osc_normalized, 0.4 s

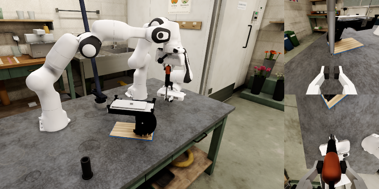R 438 279 360, 1 -3 -100, -99 -13 -1, 34. L 430 308 130, 34 -93 -16, -94 -34 -2, 10. Camera 1133 -550 649, -69 60 -41, 65 76 2

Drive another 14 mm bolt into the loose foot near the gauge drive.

[-0.003, 0.005, 0.042, 0.000, 0.000, 0.000, 1.00, -0.032, 0.097, -0.005, 0.000, 0.000, 0.000, 0.75]
